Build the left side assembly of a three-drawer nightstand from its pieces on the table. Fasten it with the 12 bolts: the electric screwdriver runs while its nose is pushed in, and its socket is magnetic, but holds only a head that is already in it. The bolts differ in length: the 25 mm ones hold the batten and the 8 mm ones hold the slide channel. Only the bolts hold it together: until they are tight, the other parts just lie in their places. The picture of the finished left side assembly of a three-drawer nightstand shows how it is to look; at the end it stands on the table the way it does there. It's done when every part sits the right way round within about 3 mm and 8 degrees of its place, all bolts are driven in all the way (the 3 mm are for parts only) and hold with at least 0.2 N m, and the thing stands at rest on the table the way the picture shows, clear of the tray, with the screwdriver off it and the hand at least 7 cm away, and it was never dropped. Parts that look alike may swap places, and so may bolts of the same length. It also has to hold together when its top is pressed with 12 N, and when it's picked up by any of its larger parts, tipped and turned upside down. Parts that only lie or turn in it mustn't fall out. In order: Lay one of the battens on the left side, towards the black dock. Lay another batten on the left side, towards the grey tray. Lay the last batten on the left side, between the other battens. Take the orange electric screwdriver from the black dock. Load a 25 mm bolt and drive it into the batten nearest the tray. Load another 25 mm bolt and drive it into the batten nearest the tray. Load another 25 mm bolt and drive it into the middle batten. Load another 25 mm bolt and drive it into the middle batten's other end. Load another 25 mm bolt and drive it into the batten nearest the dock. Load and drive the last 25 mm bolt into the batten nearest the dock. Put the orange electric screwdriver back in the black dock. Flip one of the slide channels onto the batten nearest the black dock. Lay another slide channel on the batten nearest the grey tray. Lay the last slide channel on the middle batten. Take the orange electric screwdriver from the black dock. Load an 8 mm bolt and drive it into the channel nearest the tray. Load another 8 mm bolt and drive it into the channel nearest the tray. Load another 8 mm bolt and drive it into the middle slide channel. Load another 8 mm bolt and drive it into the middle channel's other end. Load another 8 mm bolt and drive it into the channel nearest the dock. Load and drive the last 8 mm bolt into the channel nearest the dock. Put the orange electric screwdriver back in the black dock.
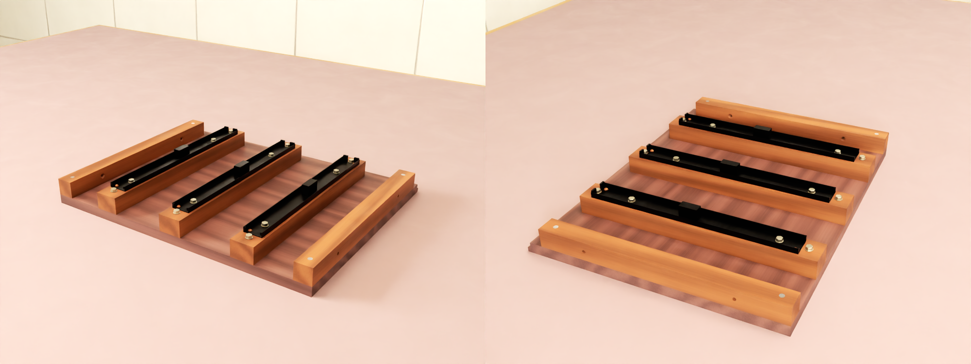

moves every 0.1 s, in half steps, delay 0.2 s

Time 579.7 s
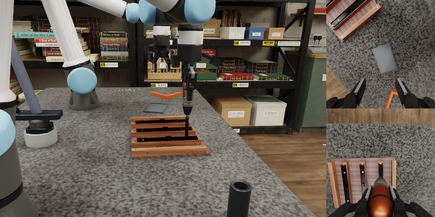C517 R521551444501600499509499400035 L499547550500600499413501550062

hold
hold
hold
R499510499
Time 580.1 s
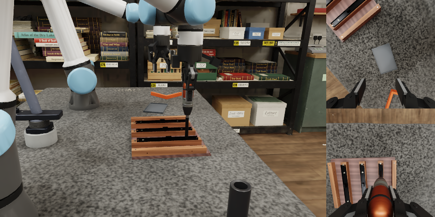C517 R521551444501600499509499400035 L499547550500600499413501550062

hold
hold
hold
R499510499
